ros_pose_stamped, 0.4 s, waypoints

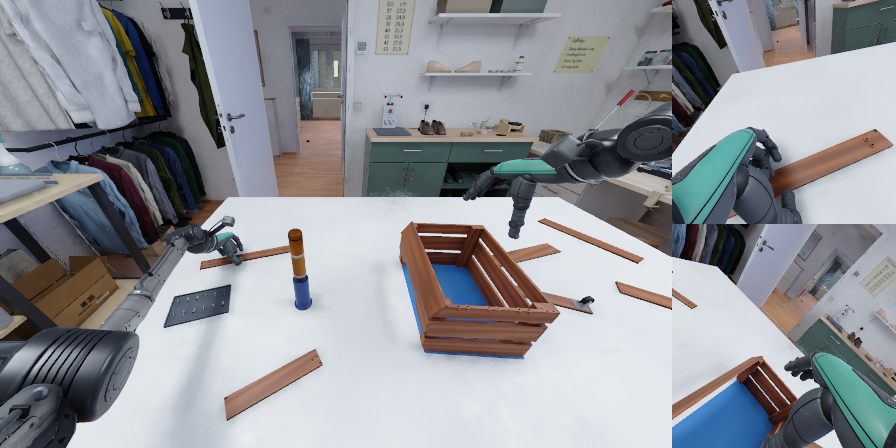R 556 -305 1053, 16 5 -99, 95 26 17, 96, tips 15 -12 123, 21 106 124, 4 106 125, -13 107 122, -28 104 102. L 748 316 771, 12 -39 -91, -95 -30 1, 24, tips 16 -20 106, 17 -74 107, 6 -43 75, -10 -40 66, -22 -39 59. Base. Head 0 23. Camera 171 0 1273, 84 0 -54, 0 -100 0
right_pose: {position: {x: 0.5559, y: -0.3053, z: 1.0528}, orientation: {x: 0.606, y: 0.791, z: 0.067, w: 0.049}}
right_gripper: {position: 0.0960}
right_thumb: {thumb_x: 0.0150, thumb_y: -0.0120, thumb_z: 0.1231}
right_index: {index_x: 0.0211, index_y: 0.1057, index_z: 0.1242}
right_middle: {middle_x: 0.0040, middle_y: 0.1062, middle_z: 0.1253}
right_ring: {ring_x: -0.0125, ring_y: 0.1067, ring_z: 0.1216}
right_little: {little_x: -0.0282, little_y: 0.1044, little_z: 0.1022}
left_pose: {position: {x: 0.7484, y: 0.3158, z: 0.7705}, orientation: {x: 0.788, y: -0.579, z: 0.167, w: 0.126}}
left_gripper: {position: 0.0238}
left_thumb: {thumb_x: 0.0163, thumb_y: -0.0197, thumb_z: 0.1060}
left_index: {index_x: 0.0168, index_y: -0.0739, index_z: 0.1075}
left_middle: {middle_x: 0.0064, middle_y: -0.0431, middle_z: 0.0746}
left_ring: {ring_x: -0.0097, ring_y: -0.0400, ring_z: 0.0656}
left_little: {little_x: -0.0215, little_y: -0.0391, little_z: 0.0595}
base: {forward: 0.0000, left: 0.0000, turn_left: 0.000}
head: {pan: 0.000, tilt: 0.400}

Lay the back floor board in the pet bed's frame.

right_pose: {position: {x: 0.5554, y: -0.3051, z: 1.0530}, orientation: {x: 0.606, y: 0.791, z: 0.068, w: 0.049}}
right_thumb: {thumb_x: 0.0149, thumb_y: -0.0119, thumb_z: 0.1231}
right_index: {index_x: 0.0211, index_y: 0.1056, index_z: 0.1243}
right_middle: {middle_x: 0.0039, middle_y: 0.1062, middle_z: 0.1253}
right_ring: {ring_x: -0.0126, ring_y: 0.1067, ring_z: 0.1216}
right_little: {little_x: -0.0282, little_y: 0.1043, little_z: 0.1022}
left_pose: {position: {x: 0.7492, y: 0.3156, z: 0.7590}, orientation: {x: 0.788, y: -0.579, z: 0.168, w: 0.125}}
left_gripper: {position: 0.0239}
left_thumb: {thumb_x: 0.0163, thumb_y: -0.0196, thumb_z: 0.1059}
left_index: {index_x: 0.0168, index_y: -0.0740, index_z: 0.1076}
left_middle: {middle_x: 0.0064, middle_y: -0.0431, middle_z: 0.0747}
left_little: {little_x: -0.0212, little_y: -0.0392, little_z: 0.0593}
